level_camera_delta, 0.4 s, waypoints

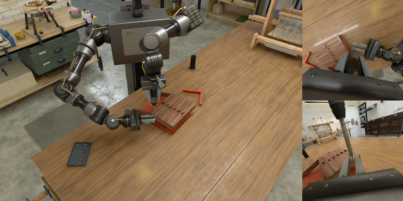R -16 879 846, 98 8 18, 18 0 -98, 14. L -6 732 848, 0 100 0, -98 0 -17, 35. Base. Camera 1008, -2 66 75, 100 3 0

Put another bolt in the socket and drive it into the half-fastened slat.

R481499496503501502496 L501499500500500500490 B500500500
